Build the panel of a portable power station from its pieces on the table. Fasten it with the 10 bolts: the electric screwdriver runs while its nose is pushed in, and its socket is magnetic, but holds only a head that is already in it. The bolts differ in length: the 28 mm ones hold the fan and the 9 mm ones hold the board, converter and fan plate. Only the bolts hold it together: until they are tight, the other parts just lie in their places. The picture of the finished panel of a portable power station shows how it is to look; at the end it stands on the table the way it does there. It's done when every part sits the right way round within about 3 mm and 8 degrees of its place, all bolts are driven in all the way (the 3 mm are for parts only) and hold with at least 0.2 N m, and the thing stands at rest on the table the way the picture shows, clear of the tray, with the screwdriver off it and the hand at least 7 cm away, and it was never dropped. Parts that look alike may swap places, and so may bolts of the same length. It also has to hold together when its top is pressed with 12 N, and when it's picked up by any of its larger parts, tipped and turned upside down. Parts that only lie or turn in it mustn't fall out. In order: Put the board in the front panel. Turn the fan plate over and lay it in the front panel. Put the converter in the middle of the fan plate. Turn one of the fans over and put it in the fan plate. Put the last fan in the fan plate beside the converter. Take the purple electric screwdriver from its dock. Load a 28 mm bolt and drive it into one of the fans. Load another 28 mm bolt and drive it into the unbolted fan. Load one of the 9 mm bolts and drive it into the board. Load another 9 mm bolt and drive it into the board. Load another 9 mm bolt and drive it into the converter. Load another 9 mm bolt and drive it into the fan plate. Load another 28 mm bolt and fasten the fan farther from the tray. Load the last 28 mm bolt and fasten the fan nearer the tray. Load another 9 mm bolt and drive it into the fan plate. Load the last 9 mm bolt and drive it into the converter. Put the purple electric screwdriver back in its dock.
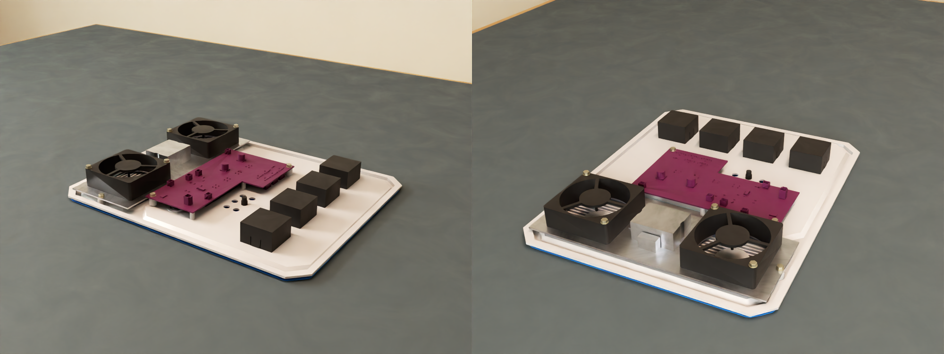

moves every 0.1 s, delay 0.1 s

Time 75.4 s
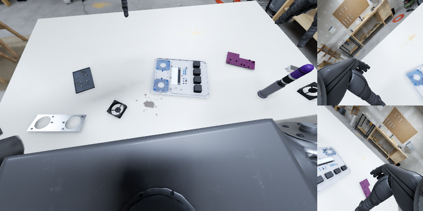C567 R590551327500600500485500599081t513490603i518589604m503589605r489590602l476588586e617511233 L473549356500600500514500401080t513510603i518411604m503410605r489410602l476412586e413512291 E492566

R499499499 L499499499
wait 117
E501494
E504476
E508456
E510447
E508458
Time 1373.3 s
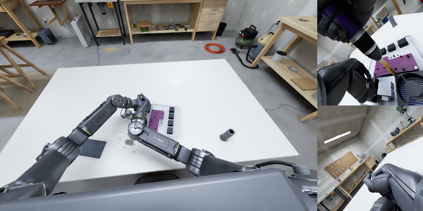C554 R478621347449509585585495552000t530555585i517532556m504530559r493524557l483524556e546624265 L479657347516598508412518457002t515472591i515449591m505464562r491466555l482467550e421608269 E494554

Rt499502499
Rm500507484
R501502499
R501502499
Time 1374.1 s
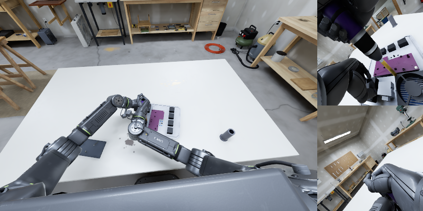C554 R478621347449509585585495552000t530555585i517532556m505530559r493524557l483524556e546624265 L479657347516598508412518457002t515472591i515449591m505464562r491466555l482467550e421608269 E494554

hold
hold
hold
hold
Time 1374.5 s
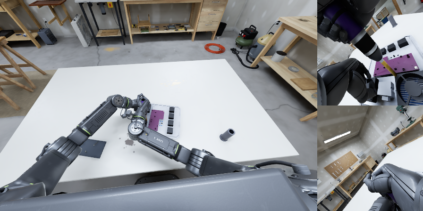C554 R478621347449509585585495552000t530555585i517532556m505530559r493524557l483524556e546624265 L479657347516598508412518457002t515472591i515449591m505464562r491466555l482467550e421608269 E494554

hold
Rl498511482
hold
R502502498
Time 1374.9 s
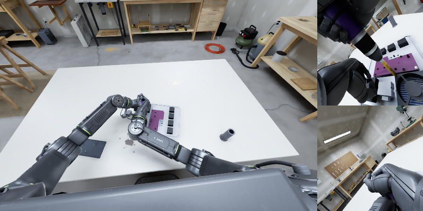C554 R478621347449509585585495552000t530555585i517532556m505530559r493524557l482524556e546624265 L479657347516598508412518457002t515472591i515449591m505464562r491466555l482467550e421608269 E494554

hold
Rr498510486
R501503499
hold
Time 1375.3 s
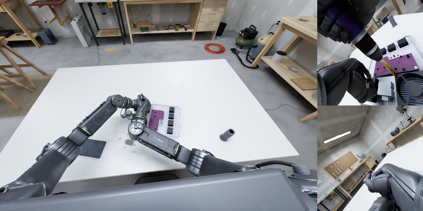C554 R478621347449509585585495552000t530555585i517532556m505530559r492524557l482524556e546624265 L479657347516598508412518457002t515472591i515449591m505464562r491466555l482467550e421608269 E494554

hold
hold
hold
hold
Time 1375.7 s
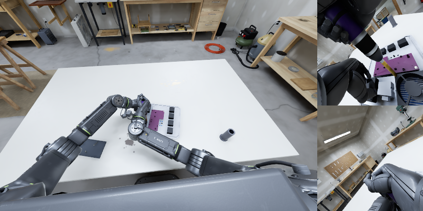C554 R478622347449509585585495552000t530555585i517532556m505530559r492524557l482524556e546624265 L479657347516598508412518457002t515472591i515449591m505464562r491466555l482467550e421608269 E494554

Rm500508485l499511482
Rr499510486
hold
hold
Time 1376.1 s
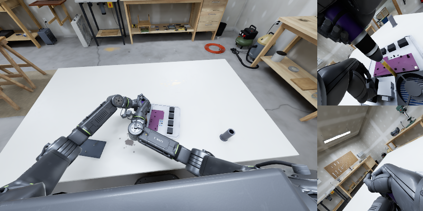C554 R478622347449509585585495552000t530555585i517532556m505530559r493524557l483524556e546624265 L479657347516598508412518457002t515472591i515449591m505464562r491466555l482467550e421608269 E494554

R501503498
hold
Rm499507485
hold
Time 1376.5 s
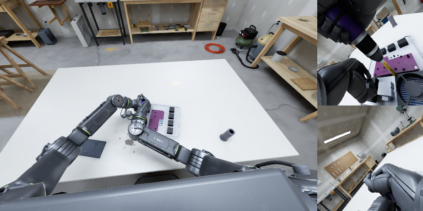C554 R478622347449509585585495552000t530555585i517532556m505530559r493524557l483524556e546624265 L479657347516598508412518457002t515472591i515449591m505464562r491466555l482467550e421608269 E494554

hold
hold
hold
hold
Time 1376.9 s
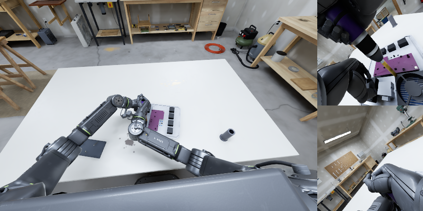C554 R478622347449509585585495552000t530555585i517532556m504530559r493524557l483524556e546624265 L479657347516598508412518457002t515472591i515449591m505464562r491466555l482467550e421608269 E494554

hold
R502503499
hold
hold
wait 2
